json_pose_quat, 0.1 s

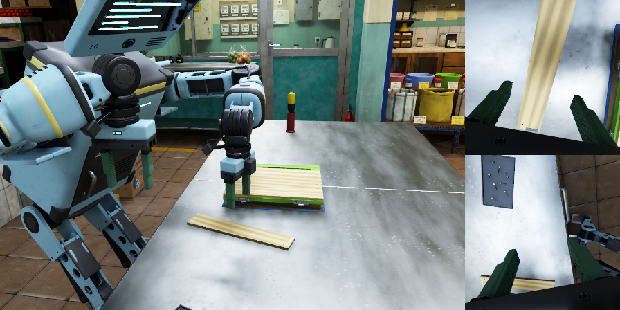R 400 -298 266, 0 0 -100, -96 -27 0, 66. L 492 12 108, 0 0 -100, 5 100 0, 79. Base. Camera 885 -832 563, -41 85 -34, 90 43 -3
{"right": {"position": [0.400, -0.298, 0.266], "rotation": [0.000, -0.797, 0.604, 0.000], "gripper": 0.066}, "left": {"position": [0.492, 0.012, 0.108], "rotation": [0.002, -0.024, -1.000, -0.001], "gripper": 0.079}, "base": [0.000, 0.000, 0.000]}

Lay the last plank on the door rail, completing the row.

{"left": {"position": [0.492, 0.012, 0.106], "gripper": 0.075}}
